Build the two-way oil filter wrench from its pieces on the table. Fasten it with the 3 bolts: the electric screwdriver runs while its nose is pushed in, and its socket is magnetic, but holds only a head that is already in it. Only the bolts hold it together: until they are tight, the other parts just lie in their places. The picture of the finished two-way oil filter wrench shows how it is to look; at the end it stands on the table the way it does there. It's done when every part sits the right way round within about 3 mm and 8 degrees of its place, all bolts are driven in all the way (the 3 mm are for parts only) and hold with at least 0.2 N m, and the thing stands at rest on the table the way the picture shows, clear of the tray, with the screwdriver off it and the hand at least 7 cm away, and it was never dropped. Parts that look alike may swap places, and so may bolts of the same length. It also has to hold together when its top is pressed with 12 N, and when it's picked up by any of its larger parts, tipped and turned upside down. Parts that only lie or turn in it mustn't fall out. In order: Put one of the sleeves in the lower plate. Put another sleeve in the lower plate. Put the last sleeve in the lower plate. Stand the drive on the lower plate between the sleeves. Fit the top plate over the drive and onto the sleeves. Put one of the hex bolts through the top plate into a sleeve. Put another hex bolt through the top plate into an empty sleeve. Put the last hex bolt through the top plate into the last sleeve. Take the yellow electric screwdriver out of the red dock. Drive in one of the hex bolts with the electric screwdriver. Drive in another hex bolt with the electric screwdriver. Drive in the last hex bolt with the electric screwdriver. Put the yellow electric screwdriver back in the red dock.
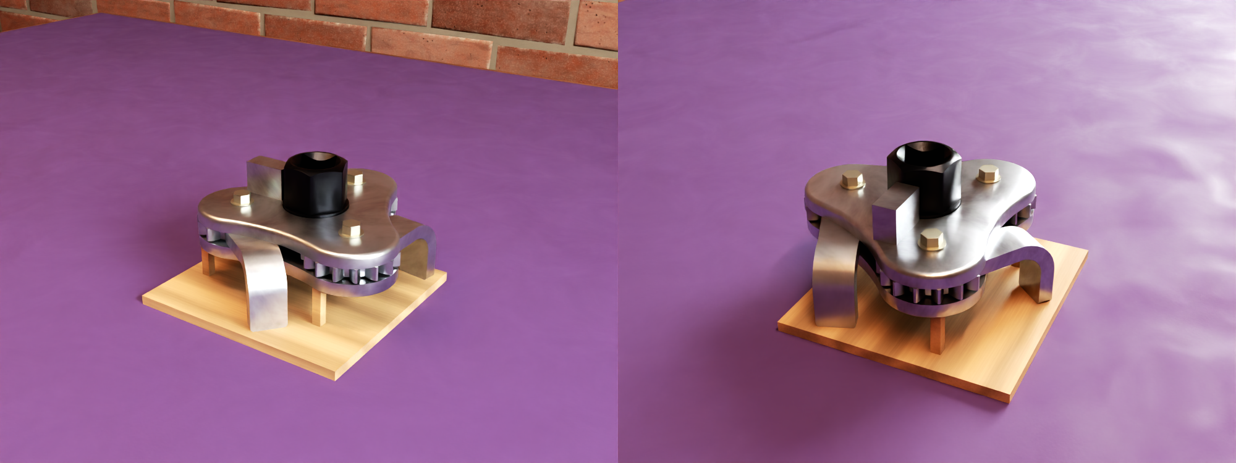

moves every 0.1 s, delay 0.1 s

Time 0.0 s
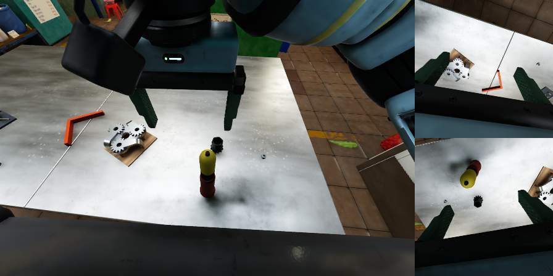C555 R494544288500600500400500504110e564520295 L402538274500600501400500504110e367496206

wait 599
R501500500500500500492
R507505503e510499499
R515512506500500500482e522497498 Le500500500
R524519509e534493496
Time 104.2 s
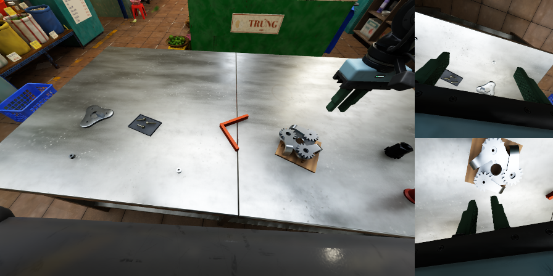C555 R592572327500600500400500504024e630539264 L402538274500600501400500504110e367496206

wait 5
B500499500
B500496500
B500491500
R501500500 B500485500
B500481500
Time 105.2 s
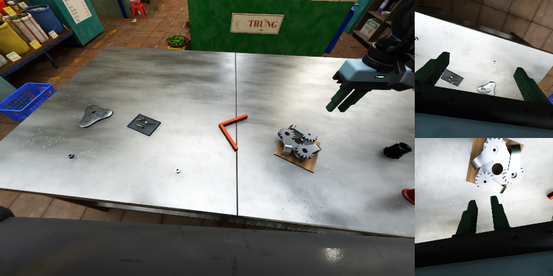C555 R592572327500600500400500504024e632539263 L402538274500600501400500504110e368496206

B500477500
B500473500
B500470500
B500468499
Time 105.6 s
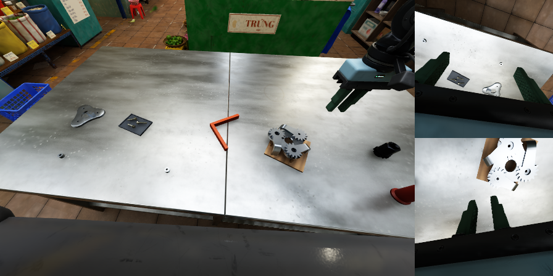C555 R592572327500600500400500504024e632539263 L402538274500600501400500504110e369496206

B500465499
B500464500
B500463500
B500463500
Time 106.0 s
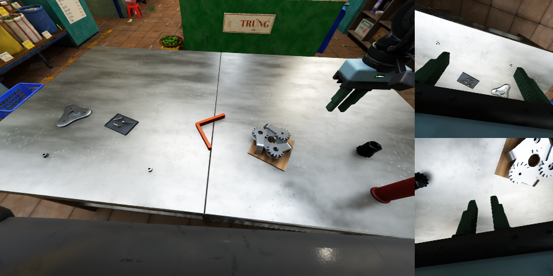C555 R592572327500600500400500504024e632539263 L402538274500600501400500504110e369496206

B500464500
B500465500
B500466500
B500469500
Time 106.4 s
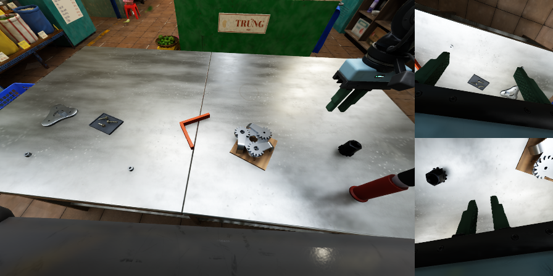C555 R592572327500600500400500504024e632539264 L402538274500600501400500504110e369496206

B500472500
B500476499
B500480499
B500484500
